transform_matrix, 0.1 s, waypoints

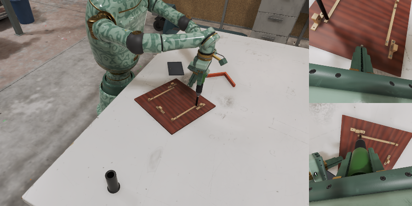R 650 -231 177, 0 0 -100, 1 -100 0, 36. L 574 -116 45, -19 -68 -71, -96 29 -1, 2. Base. Camera 815 -1074 792, -32 66 -68, 90 44 0
right matrix: 1.000 0.006 -0.004 0.650 0.006 -1.000 -0.002 -0.231 -0.004 0.002 -1.000 0.177; gripper: 0.036
left matrix: -0.209 -0.958 -0.195 0.574 -0.674 0.285 -0.681 -0.116 0.708 -0.011 -0.706 0.045; gripper: 0.002
base: 0.000 0.000 0.000

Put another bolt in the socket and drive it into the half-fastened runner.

right matrix: 1.000 0.003 -0.001 0.649 0.003 -1.000 0.009 -0.230 -0.001 -0.009 -1.000 0.174; gripper: 0.001
left matrix: -0.204 -0.960 -0.191 0.573 -0.677 0.279 -0.681 -0.122 0.708 -0.010 -0.707 0.029; gripper: 0.000
